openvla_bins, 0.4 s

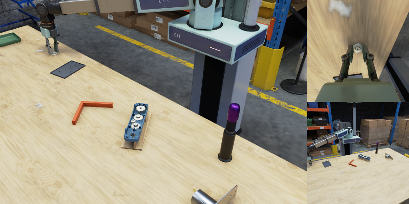R -537 -280 1646, -1 81 58, 67 -42 61, 25. Base. Camera 753, 0 -81 -58

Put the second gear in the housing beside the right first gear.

128 129 127 128 111 115 67 128 128 128
